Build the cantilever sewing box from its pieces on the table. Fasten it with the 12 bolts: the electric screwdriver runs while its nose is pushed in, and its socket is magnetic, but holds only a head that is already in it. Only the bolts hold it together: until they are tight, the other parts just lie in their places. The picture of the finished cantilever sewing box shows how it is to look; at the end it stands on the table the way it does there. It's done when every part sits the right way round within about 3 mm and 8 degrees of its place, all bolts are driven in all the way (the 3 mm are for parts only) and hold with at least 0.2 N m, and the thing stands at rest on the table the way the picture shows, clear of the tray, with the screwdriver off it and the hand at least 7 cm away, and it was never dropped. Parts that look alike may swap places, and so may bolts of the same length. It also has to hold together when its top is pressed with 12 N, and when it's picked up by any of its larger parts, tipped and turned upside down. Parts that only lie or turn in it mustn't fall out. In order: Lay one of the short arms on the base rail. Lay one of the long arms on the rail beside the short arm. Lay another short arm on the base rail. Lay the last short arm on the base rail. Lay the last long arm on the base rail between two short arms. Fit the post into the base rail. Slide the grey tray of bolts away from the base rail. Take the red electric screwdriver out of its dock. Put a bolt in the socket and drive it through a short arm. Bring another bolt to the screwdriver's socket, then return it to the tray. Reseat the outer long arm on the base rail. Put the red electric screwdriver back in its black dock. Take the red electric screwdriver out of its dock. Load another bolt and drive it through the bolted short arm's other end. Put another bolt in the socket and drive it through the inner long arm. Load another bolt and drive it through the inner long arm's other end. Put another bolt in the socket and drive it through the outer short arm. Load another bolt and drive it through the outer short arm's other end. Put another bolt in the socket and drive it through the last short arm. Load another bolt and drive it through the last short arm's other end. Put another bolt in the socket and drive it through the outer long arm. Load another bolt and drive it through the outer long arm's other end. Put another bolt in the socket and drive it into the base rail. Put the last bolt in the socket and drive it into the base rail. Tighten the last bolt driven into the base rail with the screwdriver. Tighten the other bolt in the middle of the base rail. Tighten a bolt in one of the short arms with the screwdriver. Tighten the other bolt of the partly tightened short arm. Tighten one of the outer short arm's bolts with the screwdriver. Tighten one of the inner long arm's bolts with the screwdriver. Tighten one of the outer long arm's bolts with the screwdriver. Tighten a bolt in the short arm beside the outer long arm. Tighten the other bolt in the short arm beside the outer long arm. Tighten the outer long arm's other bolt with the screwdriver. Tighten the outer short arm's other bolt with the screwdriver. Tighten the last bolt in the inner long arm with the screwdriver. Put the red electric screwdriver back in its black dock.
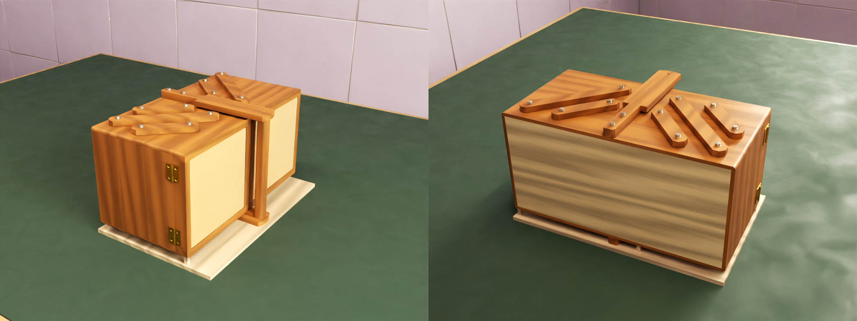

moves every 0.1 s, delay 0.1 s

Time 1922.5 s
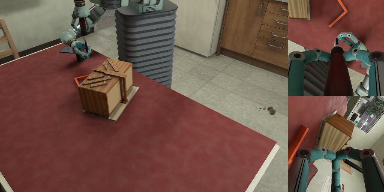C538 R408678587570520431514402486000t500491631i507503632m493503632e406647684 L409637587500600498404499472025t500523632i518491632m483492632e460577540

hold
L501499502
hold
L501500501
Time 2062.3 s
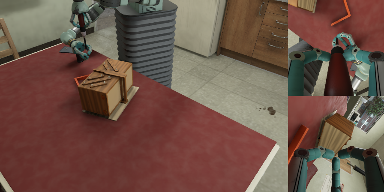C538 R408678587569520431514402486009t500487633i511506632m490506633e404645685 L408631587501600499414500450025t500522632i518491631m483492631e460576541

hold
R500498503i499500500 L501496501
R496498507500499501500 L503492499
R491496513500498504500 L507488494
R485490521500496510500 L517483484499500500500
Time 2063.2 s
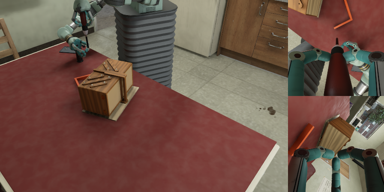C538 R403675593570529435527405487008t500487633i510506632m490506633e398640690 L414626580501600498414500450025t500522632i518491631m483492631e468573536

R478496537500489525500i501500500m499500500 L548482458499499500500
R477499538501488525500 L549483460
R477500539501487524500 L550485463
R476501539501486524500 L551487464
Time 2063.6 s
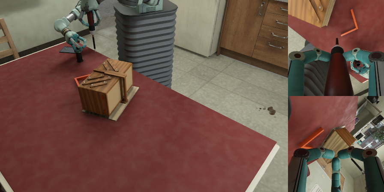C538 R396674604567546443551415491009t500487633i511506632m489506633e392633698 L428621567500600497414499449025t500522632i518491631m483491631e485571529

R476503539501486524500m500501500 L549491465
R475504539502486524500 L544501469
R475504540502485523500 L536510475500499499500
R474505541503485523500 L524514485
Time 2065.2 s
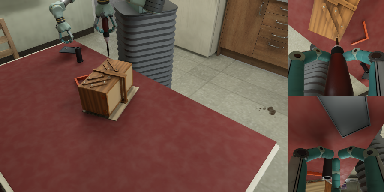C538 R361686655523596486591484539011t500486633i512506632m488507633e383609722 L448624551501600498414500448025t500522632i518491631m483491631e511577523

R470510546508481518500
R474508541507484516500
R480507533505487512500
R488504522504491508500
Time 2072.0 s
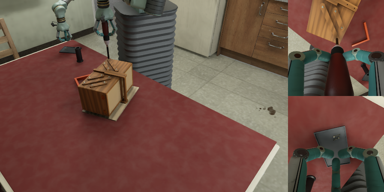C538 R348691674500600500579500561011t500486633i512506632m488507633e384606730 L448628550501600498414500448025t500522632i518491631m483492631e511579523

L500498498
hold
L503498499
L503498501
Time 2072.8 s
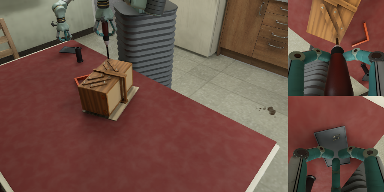C538 R348691674500600500579500561011t500486633i512506632m488507633e384606730 L448628550501600498414499448025t500523632i518491631m483492631e511579523

L499499503
L499498501
L499498500
hold
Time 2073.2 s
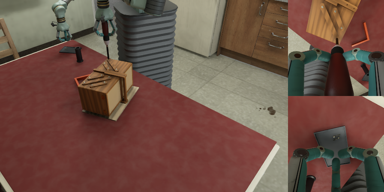C538 R348691674500600500579500561011t500486633i512506632m488507633e384606730 L447628550501600498414499448025t500522632i518491631m483492631e511579523

L501498500
L502498500
hold
L502498501
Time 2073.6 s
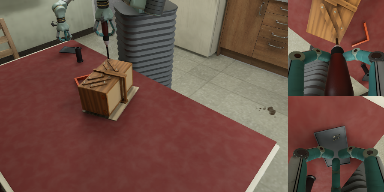C538 R348691674500600500579500561011t500486633i512506632m488507633e384606730 L447628550501600498414500448025t500522632i518491631m483492631e511579523

L501499502
hold
hold
hold
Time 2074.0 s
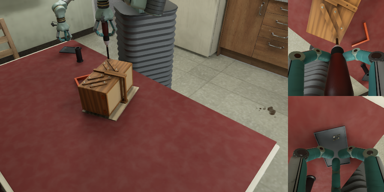C538 R348691674500600500579500561011t500486633i512506632m488507633e384606730 L448628550501600498414500448025t500522632i518491631m483492631e511579523

hold
hold
hold
hold
hold
hold
hold
hold
hold
hold
hold
hold
hold
hold
hold
Li481514483
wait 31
Lt500484489
hold
hold
hold
hold
hold
hold
hold
hold
hold
hold
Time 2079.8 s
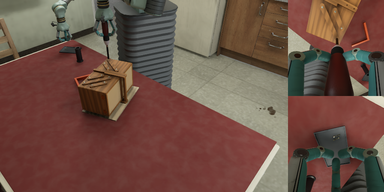C538 R348691674500600500579500561011t500486633i512506632m488507633e384606730 L448628550501600498414499448025t500522632i518491631m483492631e511579523

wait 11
R500501502
R499509504500501500500
R497520507500503500500 L501500501
R495532510500504500500 L501502501
R494539511500504500500 L501503501
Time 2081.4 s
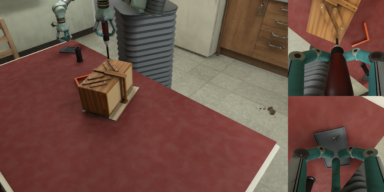C538 R348693675500600500580500560011t500486633i512506632m488507633e384607729 L448628550501600498414499448025t500522632i518491631m483492631e511579523

R494539509500503501500 L501504501
R497533506t500501499i499500499m501499499
R499523503t500503498i496498497m504498497 L501503501
R500514501t500505497i494497496m507496495
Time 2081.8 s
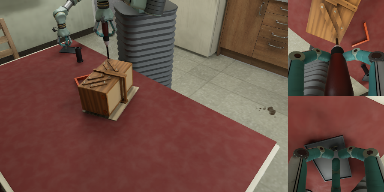C538 R346704677500600500582500557011t500487632i512506632m488507633e385615727 L447629550501600498414499448025t500522631i518491631m483491631e511580523

R501507501i494496496
Rt500498502i502501503m498501503
Ri503502503m496503503
Rt500498502m497502503
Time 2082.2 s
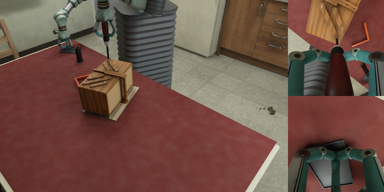C538 R346708677499600500582501557002t500490630i508504630m493503629e386617726 L448629550501600498414499448025t500522631i518491631m483491631e511580523

Rt500502500i498499499m501500501
Rt500504498i494497496m505497497
Rt500504498i493496496m507496496
R501499500t500502499i496498498m504498498
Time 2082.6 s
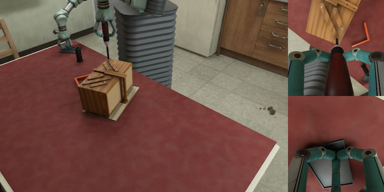C538 R346708677499600500582501557002t500491631i508504631m493504631e386617727 L448629550501600498414499448025t500522631i518491631m483491631e511580523

R503499498t500503498i495497497m505497497 L501502500
R504499495
R507500491t500504498
R508499489t500502499i496498498m504498498
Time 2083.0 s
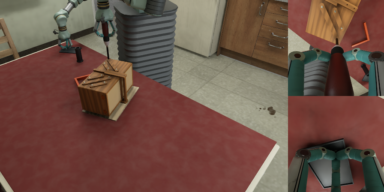C538 R346708677499600500582501557001t500491631i508504631m493504631e386617726 L447630550501600498414499448025t500522631i518491631m483491631e511580523

R508500489t500501500i499500500m501500500
R507499492t500499500i501500500m499500500
R505495496t500497500i502501500m498501500
R503489499i503501500m497501500
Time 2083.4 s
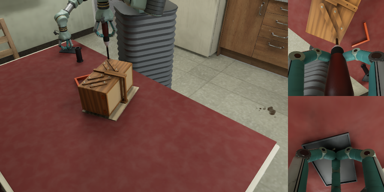C538 R348708674499600500582501557001t500491631i508504631m493504631e385617725 L447630550501600498414499448025t500522631i518491631m483491631e511580523

R502481500499498500500m497502500
R501477501499494500500t500498501i502502501m497502501
R502478501498488500500i502502501 L502502501
R502482501498482500500
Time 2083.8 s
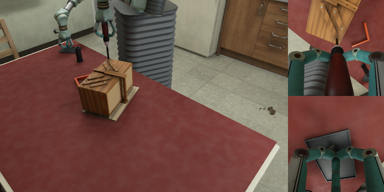C538 R348704673499600500581501559008t500488631i510505631m490506631e385615726 L447630550501600498414499448025t500522631i518491631m483491631e511580523

R502486501498477500500t500499501i501501501m499501501 L501502501
R501488501498475500500
R502489501498474500500
R502489501497474500500
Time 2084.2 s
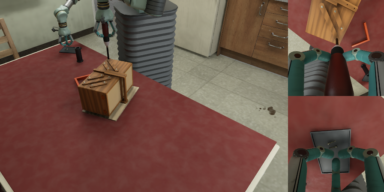C538 R349700673499600498568502574011t500486632i512507632m488507632e384611728 L448630550501600498414499448025t500522631i518491631m483491631e511580523

R502489502497474501500 L501502501
R503489502497474501500
R504490502497474501500
R503490502497474501500
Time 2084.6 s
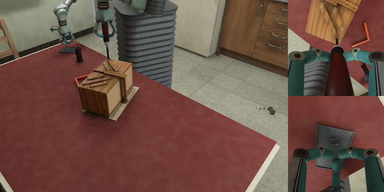C538 R349697673500600495545505589011t500486633i512507633m488507632e384609731 L447630550501600498414499448025t500522631i518491631m483491631e511580523

R503490502497474502500
R503489502497474502500
R503489502497474502500 L501500501
R503489501497475502500 L501498501
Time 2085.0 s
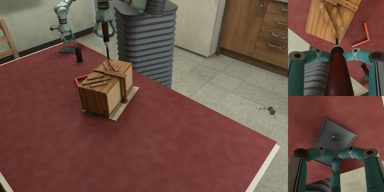C538 R350694674500600492520508598011t500486633i512507633m488507632e385607733 L447630550501600497414499448025t500522631i518491631m483491631e511580523

R502490501498478501500 L501497501
R502492501498483501500 L501496501
hold
hold
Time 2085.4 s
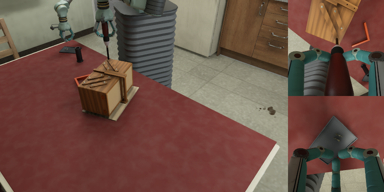C538 R350692674500599490496510599011t500486633i512507633m488507632e385605735 L447630550501600497414499448025t500522631i518491631m483492631e511580523

R501498501 L501498501
hold
Li481513483
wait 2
L501498501
hold
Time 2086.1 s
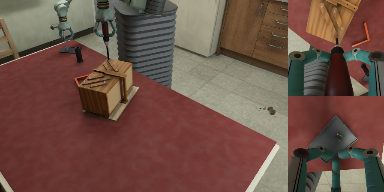C538 R351691674501599489492511599011t500486633i512507633m488507632e385605736 L448629550501600498414499448025t500522631i518491631m483492631e511580523

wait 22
R501501500
R500509497500501500500 L501496501
R498519492500503500500 L501493502
R495531487501504501500 L501488501
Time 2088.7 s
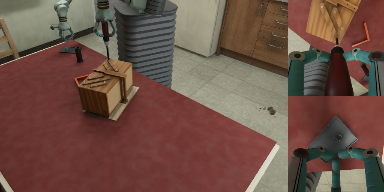C538 R351692674501599489492511599011t500486633i512507633m488507632e385605735 L448629550501600498414499448025t500522631i518491631m483492631e511580523

R493537484501505501500 L500482501
R495536487 L500480501
R497529492500503501500 L501482502
R499522497 L501487502
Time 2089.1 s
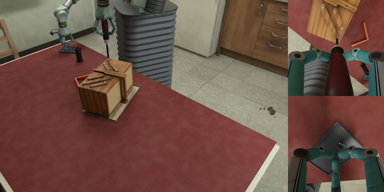C538 R349702669500600490496510599011t500486633i512507633m488507632e384612728 L447626550501600498414499448025t500522632i518491631m483492631e511578523

R500517500
R501513500 L501495502
R501510500t500501500
R501507500t500503498i497498498m503498498
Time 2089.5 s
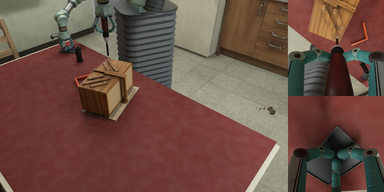C538 R348708668499600490498510599011t500486633i511507632m488507632e385616725 L448623550501600498414499448025t500522632i518491631m483492631e511577523

R501505501t500505497i496497497m506497496
Rt500505497i495497497m507496496
Ri497498499
Rt500500501i499500501m502499500
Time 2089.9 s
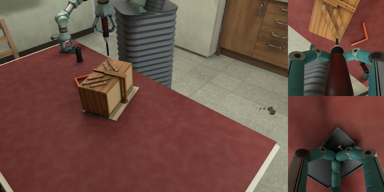C538 R348709668499599490498510599002t500491630i507503628m491504630e385617724 L448623550501600498414499448025t500522632i518491631m483492631e510577523

Rt500501500i497500500m504499499
R502503501t500501499m504499498
hold
Rt500499500i499501501m502500500
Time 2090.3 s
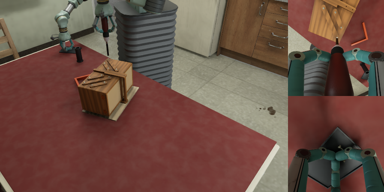C538 R348709668499599490498510599002t500491630i507503629m491504630e385617724 L448623550501600498414499448025t500522632i518491631m483492631e510577523

R502504501t500501500i497500500m504499499
Rt500501499i497499499m504499498
Rt500502499
hold
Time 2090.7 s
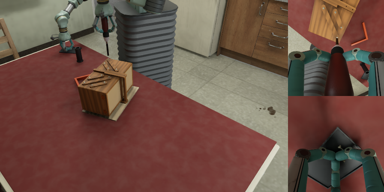C538 R348709668499599490498510599002t500491630i507503629m491504630e385617724 L448623550501600498414499448025t500522632i518491631m483492631e510577523

hold
R501504502
hold
hold
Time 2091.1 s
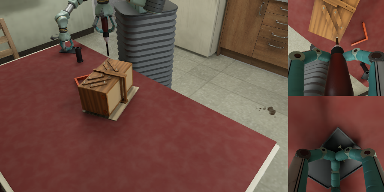C538 R348709668499599490498510599001t500491630i507503629m491504630e385617724 L448623550501600498414499448025t500522632i518491631m483492631e510577523

hold
hold
hold
hold
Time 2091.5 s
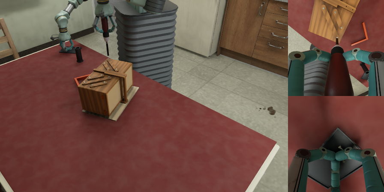C538 R348709668499599490498510599001t500491630i507503628m491503629e385617724 L448623550501600498414499448025t500522632i518491631m483492631e510577523

hold
hold
hold
hold
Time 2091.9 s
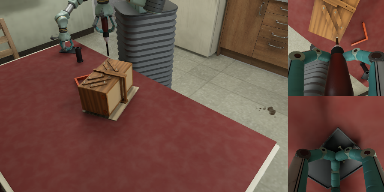C538 R348709668499599490498510599001t500491630i507503628m491503629e385617724 L448623550501600498414499448025t500522632i518491631m483492631e510577523

hold
hold
hold
hold
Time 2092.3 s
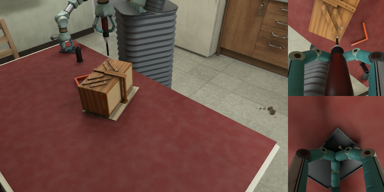C538 R348709668499599490498510599001t500491630i507503628m492503629e385617724 L448623550501600498414499448025t500522632i518491631m483492631e510577523

R502504502
hold
hold
hold
hold
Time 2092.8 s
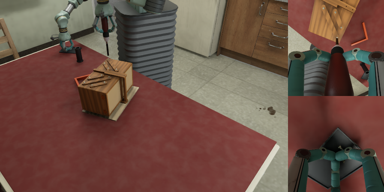C538 R348709668498599490498510599001t500491630i507503628m492503629e385617724 L448623550501600498414499448025t500522632i518491631m483492631e510577523

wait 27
R502503502
R502502502
R502498502
R502494502
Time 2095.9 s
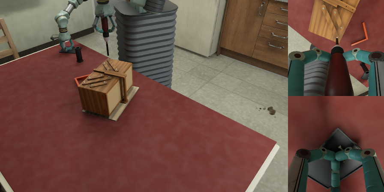C538 R348709668498599490497510599001t500491630i507503629m492503629e385617724 L448623550501600498414499448025t500522632i518491631m483492631e510577523

R502488501
R501483501t500502499i496499499m504499499
R501478501t500501500i499500500m502500500
R501478501i498500500
